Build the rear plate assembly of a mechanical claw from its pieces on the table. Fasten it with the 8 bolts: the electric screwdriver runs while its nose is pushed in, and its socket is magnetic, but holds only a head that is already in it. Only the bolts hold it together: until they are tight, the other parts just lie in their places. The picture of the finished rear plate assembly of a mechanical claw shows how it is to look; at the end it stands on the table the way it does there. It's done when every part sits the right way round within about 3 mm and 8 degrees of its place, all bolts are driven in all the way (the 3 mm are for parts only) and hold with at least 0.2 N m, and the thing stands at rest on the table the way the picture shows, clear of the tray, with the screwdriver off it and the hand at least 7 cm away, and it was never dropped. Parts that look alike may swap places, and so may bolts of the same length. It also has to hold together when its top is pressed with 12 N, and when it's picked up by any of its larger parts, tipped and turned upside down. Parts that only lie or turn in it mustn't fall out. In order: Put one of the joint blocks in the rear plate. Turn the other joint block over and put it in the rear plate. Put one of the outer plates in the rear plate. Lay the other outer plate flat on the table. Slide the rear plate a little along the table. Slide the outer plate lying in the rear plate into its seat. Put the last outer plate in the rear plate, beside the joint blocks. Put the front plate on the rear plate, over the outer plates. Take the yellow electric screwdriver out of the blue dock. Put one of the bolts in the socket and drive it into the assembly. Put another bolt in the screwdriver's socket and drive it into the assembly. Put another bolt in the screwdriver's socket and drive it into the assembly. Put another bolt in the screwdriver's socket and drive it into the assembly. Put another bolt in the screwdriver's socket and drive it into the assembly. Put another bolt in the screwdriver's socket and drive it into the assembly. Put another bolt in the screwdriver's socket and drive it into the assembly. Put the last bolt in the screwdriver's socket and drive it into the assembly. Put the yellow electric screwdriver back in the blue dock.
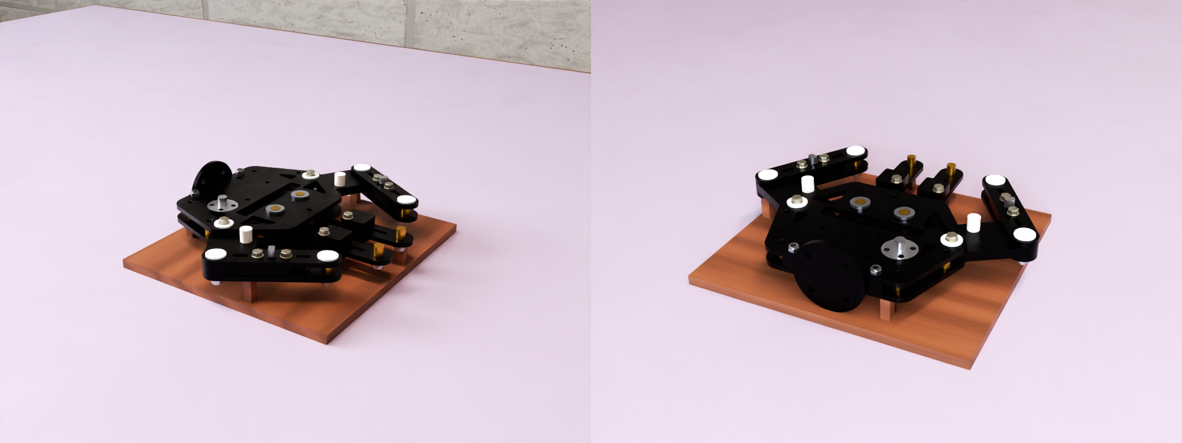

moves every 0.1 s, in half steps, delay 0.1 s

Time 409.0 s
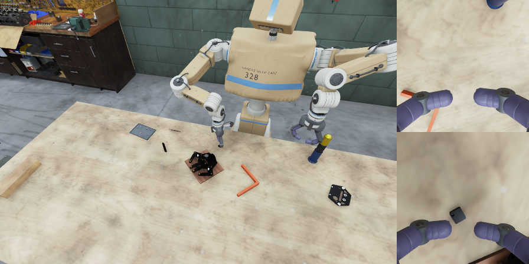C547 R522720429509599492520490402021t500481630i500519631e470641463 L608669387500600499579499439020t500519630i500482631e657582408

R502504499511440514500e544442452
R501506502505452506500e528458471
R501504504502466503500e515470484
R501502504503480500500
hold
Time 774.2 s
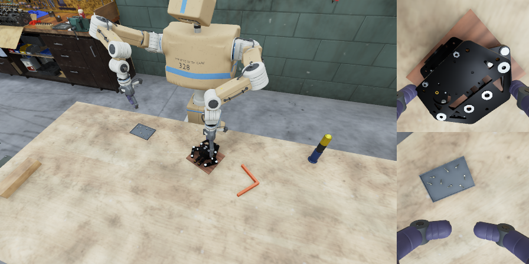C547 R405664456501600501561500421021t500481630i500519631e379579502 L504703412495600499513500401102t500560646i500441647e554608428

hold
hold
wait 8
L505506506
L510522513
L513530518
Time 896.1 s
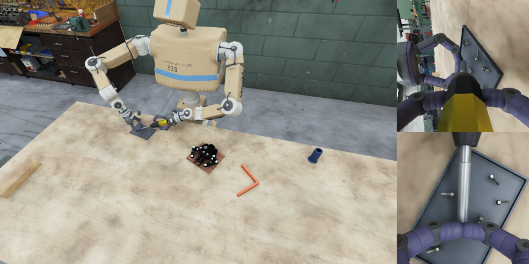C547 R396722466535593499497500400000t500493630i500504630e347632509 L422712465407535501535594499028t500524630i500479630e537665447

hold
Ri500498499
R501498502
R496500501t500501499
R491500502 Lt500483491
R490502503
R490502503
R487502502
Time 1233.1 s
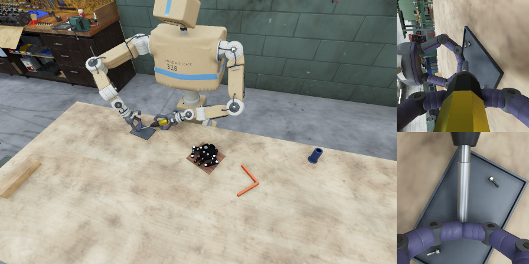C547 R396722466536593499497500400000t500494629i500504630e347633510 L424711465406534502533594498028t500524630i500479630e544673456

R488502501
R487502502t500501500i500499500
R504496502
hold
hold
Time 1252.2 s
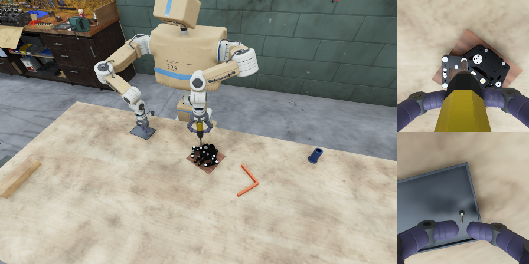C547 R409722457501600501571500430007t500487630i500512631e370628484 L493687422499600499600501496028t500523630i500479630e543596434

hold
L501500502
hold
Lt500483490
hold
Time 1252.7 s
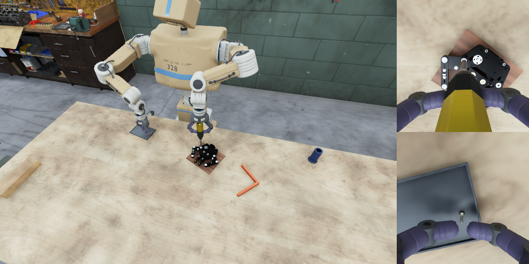C547 R409722457501600501571500430007t500487630i500512631e370628484 L493687422499600499600501496028t500523630i500479630e543596434

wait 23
L500498503
L500500503
L501502502
hold
L502498503
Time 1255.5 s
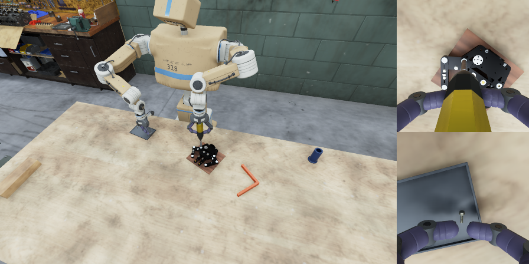C547 R409722457501600501571500430007t500487630i500512631e370628484 L493688421499600499600501496028t500523630i500479630e543597434

L501500504
hold
L501500502
L501500502
hold
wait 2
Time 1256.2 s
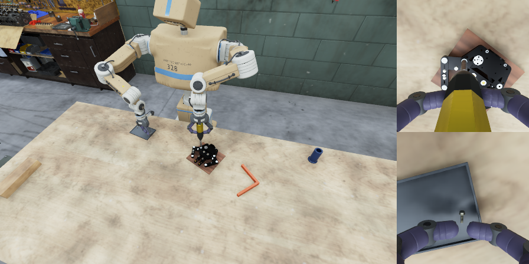C547 R409722457501600501571500430007t500487630i500512631e370628484 L493689422499600499600501496028t500523630i500479630e543597434

Le503536490
hold
hold
hold
hold
hold
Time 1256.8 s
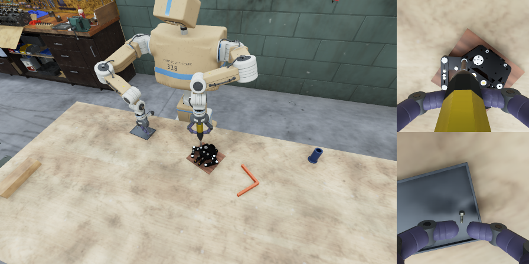C547 R409722457501600501571500430007t500487630i500512631e370628484 L493689422499600499600501496028t500523630i500479630e544601433

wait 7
Lt500484491
hold
hold
hold
Lt500487493i500518491
L502502503t500490495i500513494
Lt500492496i500510496
Lt500494497i500508497
L501502502t500495498i500506498
Lt500496499i500505499
Lt500497499
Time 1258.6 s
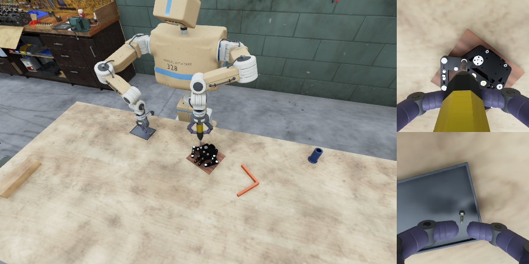C547 R409722457501600501571500430007t500487630i500512631e370628484 L493689422499600499600501496029t500523629i500478630e544602433

Li500504500
Lt500498499
L502502503502500499500i500503500
hold
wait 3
L500502503
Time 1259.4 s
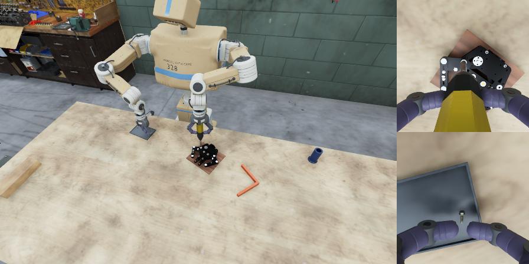C547 R409722457501600501571500430007t500487630i500512631e370628484 L493689422499600500600501496029t500524629i500478630e544602433

hold
Lt500498500
Le506548491
L502500503
hold
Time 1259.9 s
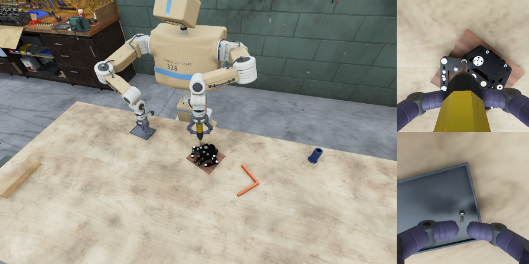C547 R408722457501600501571500430007t500487630i500512631e370628484 L493689422499600500600501496030t500524629i500478630e544605432

hold
Lt500493497i500510496
L501502502t500488494i500518491
L501502502t500484492i500524486
Li500524487
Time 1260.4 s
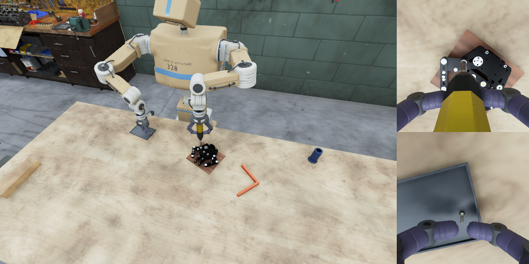C547 R409722457501600501571500430007t500487630i500512631e370628484 L493689422499600500600501496028t500523629i500478629e544608432

hold
L500502503
hold
hold
L502502503
hold
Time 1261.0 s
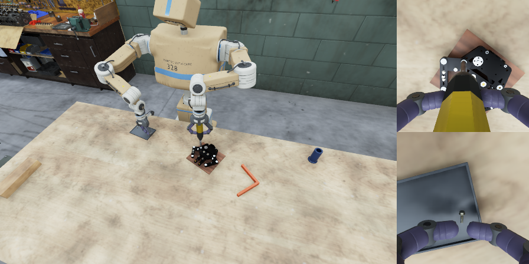C547 R409722457501600501571500430007t500487630i500512631e370628484 L493690422500600500600500496028t500523629i500478629e544608432

hold
hold
hold
hold
L500502503
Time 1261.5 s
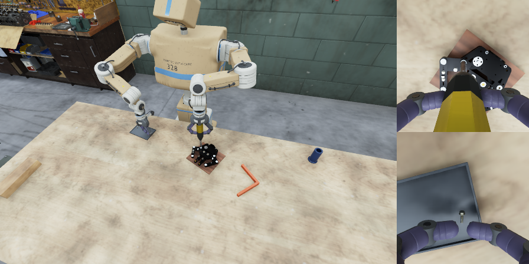C547 R409722457501600501571500430007t500487630i500512631e370628484 L493690422500600500600500496028t500523629i500478629e544608432

Lt500485493
hold
L501502502
hold
hold
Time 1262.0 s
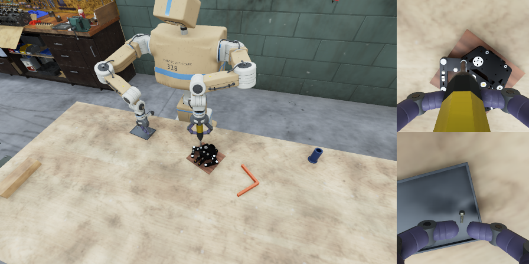C547 R409722457501600501571500430007t500487630i500512631e370628484 L493690422500600500600500496028t500523629i500478629e544608432

hold
hold
hold
Le502518499
hold
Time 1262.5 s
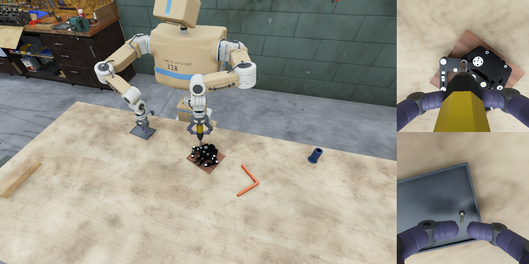C547 R409722457501600501571500430007t500487630i500512631e370628484 L493690422500600500600500496028t500523629i500478629e544609431

hold
hold
hold
hold
L501502504
hold
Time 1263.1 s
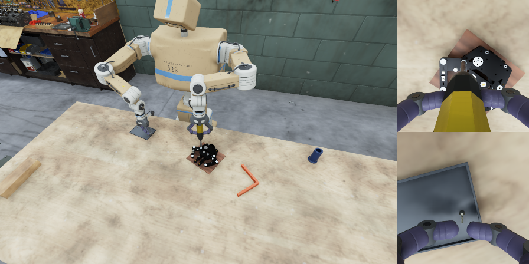C547 R409722457501600501571500430007t500487630i500512631e369629484 L493690422500600500600500496028t500523629i500478629e544610431

L501502502
L501502502i500525486
hold
hold
hold
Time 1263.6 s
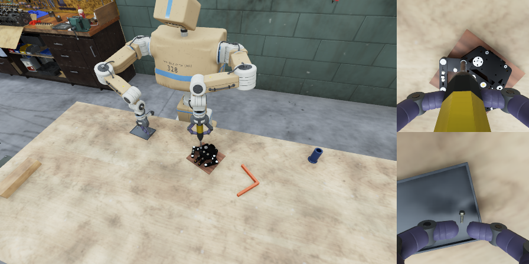C547 R409722457501600501571500430007t500487630i500512631e369629484 L493690422500600500600500496028t500523629i500478629e544610431

hold
hold
hold
hold
hold
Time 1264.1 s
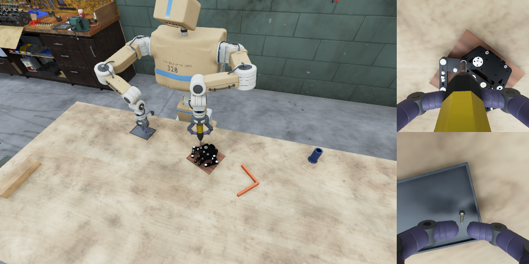C547 R409722457501600501571500430007t500487630i500512631e369629484 L493690422500600500600500496028t500523629i500478629e544610431

hold
hold
hold
L500502503
hold
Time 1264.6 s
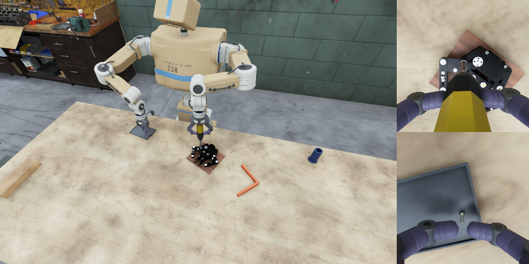C547 R409722457501600501571500430007t500487630i500512631e369629484 L493690422500600500600500496028t500523629i500478629e544610431

hold
hold
hold
L501502502
hold
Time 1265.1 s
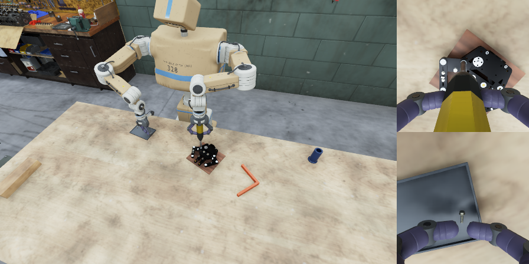C547 R409722457501600501571500430007t500487630i500512631e369629484 L493691422500600500600500496028t500523629i500478629e544610431

hold
L501502504
hold
hold
hold
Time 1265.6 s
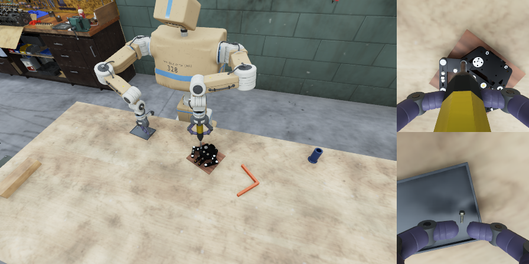C547 R409722457501600501571500430007t500487630i500512631e369629484 L493691422500600500600500496028t500523629i500478629e544610431

hold
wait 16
Lt500485494
hold
hold
hold
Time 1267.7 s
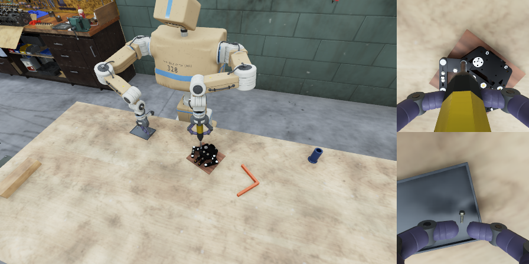C547 R409722457501600501571500430007t500487630i500512631e369629484 L493691422500600500600500497028t500523629i500478629e544610431

Lt500485493
hold
L501498502
L501494502
L501492502500500503500e507490502
L506492501500500507500
L516494501499500516500e551492504
L528496501500500527500i500524485e584496509
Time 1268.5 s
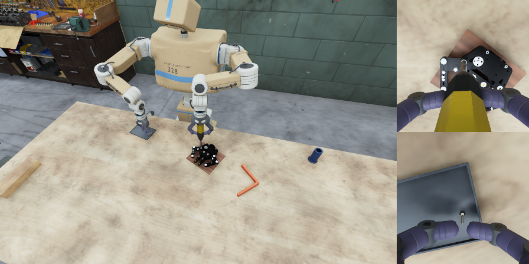C547 R408722457501600501571500430007t500487630i500512631e369630484 L494690421496600500600504497028t500523630i500479630e546609432

L537498502502500533500
L537500502502500533500
L534502502501500532500
L528502501500500527500
L521500502500500523500
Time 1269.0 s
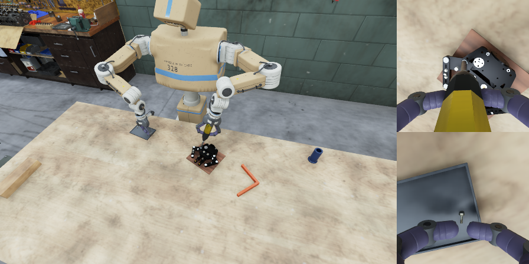C547 R409722457501600501571500430007t500487630i500512631e370628484 L502691421467595501594533497028t500523630i500479630e575614438

R500498503 L516496501499500516500
L508492501500500507500
L502488503501500504500
L501484504t500484492
L502482503
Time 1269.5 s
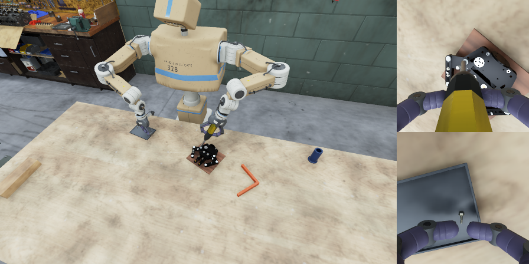C547 R409722457501600501571500430007t500487630i500512631e370628484 L504690421460592501592540497028t500523630i500479630e582616442

L504484502
hold
hold
L498494504
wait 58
R500498503
R504504505t500502499i500496498
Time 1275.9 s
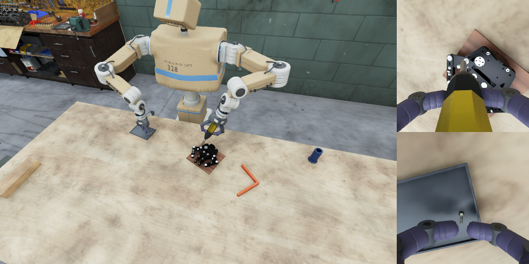C547 R409722457501600501571500430007t500487630i500512631e370628484 L505689421460592501592540497028t500523630i500479630e582615442

R507512510t500504498i500494497
R507514510t500505498i500493497
R503512508t500500501i500502501
R501506504500496500500t500498502
R498500504500488500500i500504502
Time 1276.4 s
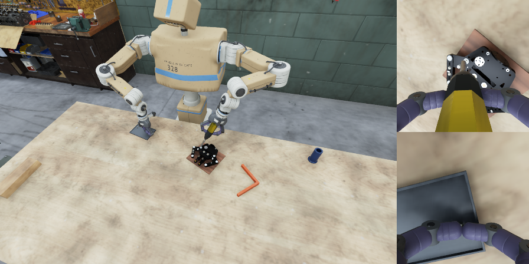C547 R410726458501600501571500430000t500491629i500508629e370631484 L505689421460592501592540497028t500523630i500479630e582615442

R496500505500478500500
R495500506500470500500t500498502
R493498508499468498500
R493496508499466498500t500499500
R493498508500466500500t500500499
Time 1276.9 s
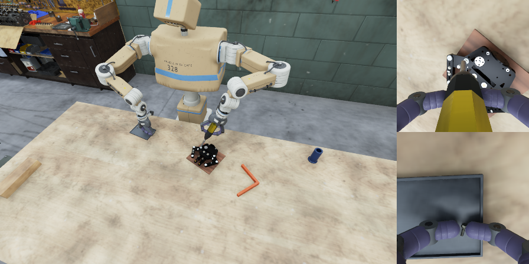C547 R409726459501600501587500451005t500488631i500510630e369630485 L505689421460592501592540497028t500523630i500479630e582615442

R492498506498466501500
R494498505500466500500
R494498505500466500500
R494498505500466500500
R494498505500466500500
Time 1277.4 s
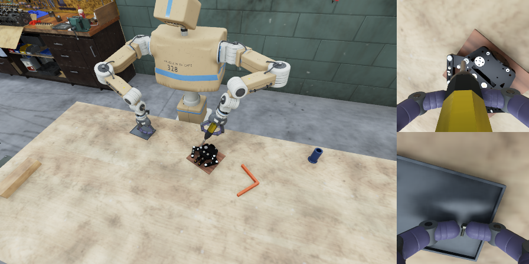C547 R407726460500600501598500480005t500489630i500510630e368629485 L505689421460592501592540497028t500523630i500479630e582615442

R492498503500466500500
R492498503500466500500
R492496503500466500500
R492496503500468500500
R494498502500472500500
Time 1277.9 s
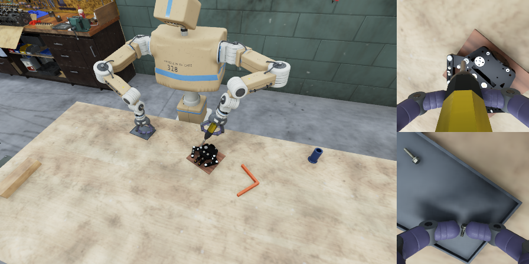C547 R405726461500600502599500511005t500489630i500510630e368627485 L505689421460592501592540497028t500523630i500479630e582615442

R496498501499480498500
R498490501499488498500
R498484501t500499500i500501500
R498482497500494500500
R500484493500492500500e508484491
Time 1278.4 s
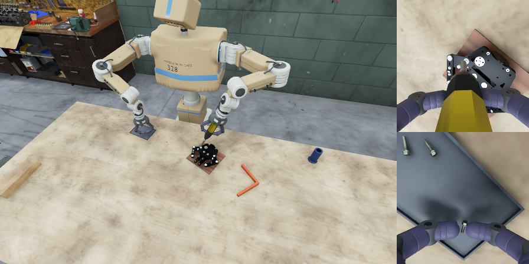C547 R405724460500600501598500522006t500488630i500511630e367626486 L505689421460592501592540497028t500523630i500479630e582615442

R501488494500492500500
hold
hold
hold
hold
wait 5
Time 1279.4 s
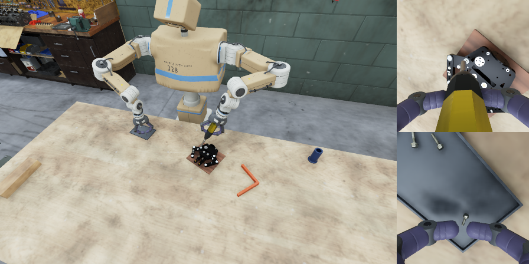C547 R405723459500600501596500526007t500488630i500511630e368623485 L505689421460592501592540497028t500523630i500479630e582616442

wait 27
R501502502498512501500
R506512501498530501500
R506520501500536500500
R503520500500526500500
R501512502500514500500
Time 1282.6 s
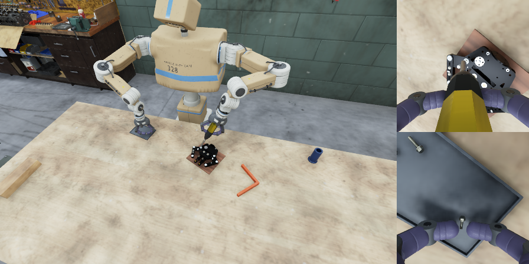C547 R406726458500600501600500506007t500488630i500511630e369627484 L505689421460592501592540497028t500523630i500479630e582616442

R500504503
hold
hold
Rt500500501
Ri500501501
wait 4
R500500503t500501501i500499501
R500502503t500501499i500498499
Rt500503498i500495497
Rt500504498i500493497
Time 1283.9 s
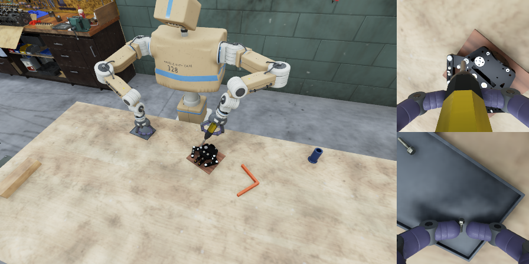C547 R406727458500600501600500504003t500490629i500510629e369628484 L505689421460592501592540497028t500523630i500479630e582616442

hold
hold
R500494503t500503500i500496499
R500496503t500503499
R500506503
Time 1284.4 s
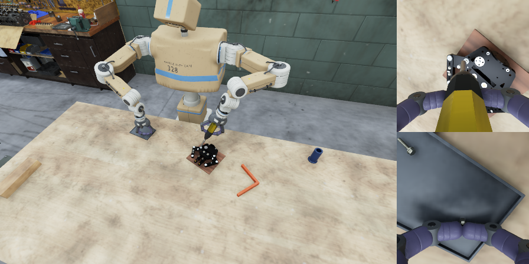C547 R406727459500600501600500504000t500492629i500506629e369628484 L505689421460592501592540497028t500523630i500479630e582616442

Rt500503498i500495497
hold
R498502504t500504499i500495498
hold
hold
R500502503
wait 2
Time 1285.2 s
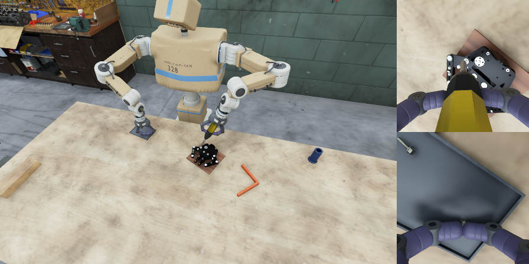C547 R406727458500600501600500504000t500493629i500507629e369628484 L505689421460592501592540497028t500523630i500479630e582616442

hold
Re492552516
hold
hold
hold
hold
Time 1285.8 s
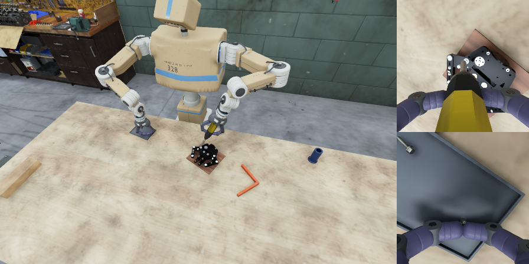C547 R406727458500600501600500504000t500493629i500507629e367634487 L505689421460592501592540497028t500523630i500479630e582616442

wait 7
Ri500494497
hold
hold
hold
hold
hold
R498500504 L490484507
R498498504 L478470514
R498494504 L459464526499500506500
R498488504500502500500 L442470536501500514500
